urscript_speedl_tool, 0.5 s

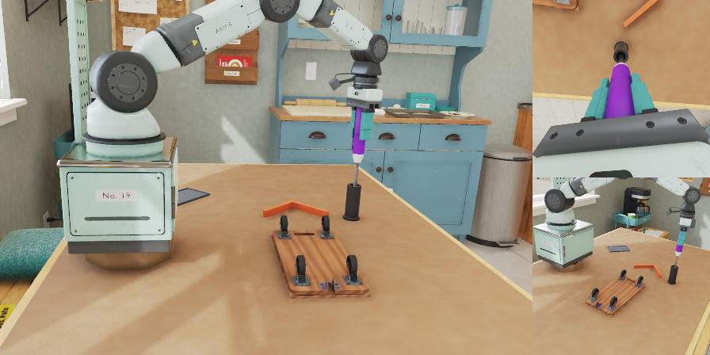R 263 213 1281, -1 100 -1, -40 0 92, 32. Camera 453, 1 26 97, 100 -4 0

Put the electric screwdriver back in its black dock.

speedl(in_tool([0.001, 0.002, 0.120, 0.00, 0.00, 0.00]), a=5)
rq_move(254)
